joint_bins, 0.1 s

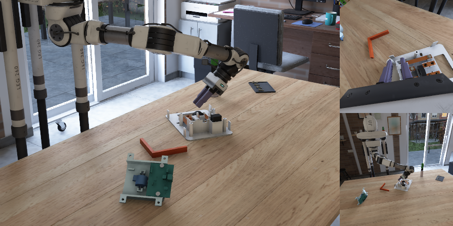R joints -10 91 -111 70 116 -111 -153, 603 297 124, -39 -57 -72, -80 60 -4, 22. Torso joints 685. Base. Camera 1574 -1134 779, -57 73 -37, 79 61 0

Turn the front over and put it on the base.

139 131 128 137 129 134 144 51 129 128 128 128
